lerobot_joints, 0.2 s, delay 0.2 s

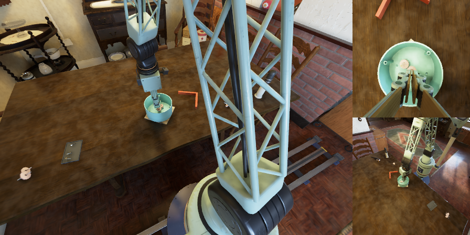R joints -8 26 131 -12 20 -61, 596 58 86, 6 -6 -100, -98 16 -7, 3. Torso joints 7. Base. Camera 48 180 670, 56 -25 -79, -41 -91 0
{"j1.pos": -8.4, "j2.pos": 26.0, "j3.pos": 131.3, "j4.pos": -12.0, "j5.pos": 19.7, "j6.pos": -61.2, "grip.pos": 2, "t1.pos": 7.3, "forward.pos": 0.0, "left.pos": 0.0, "turn_left.pos": 0.0}

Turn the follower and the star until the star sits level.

{"j1.pos": -6.5, "j2.pos": 26.5, "j3.pos": 129.4, "j4.pos": -3.6, "j5.pos": 22.7, "j6.pos": -66.8, "grip.pos": 0, "t1.pos": 7.3, "forward.pos": 0.0, "left.pos": 0.0, "turn_left.pos": 0.0}
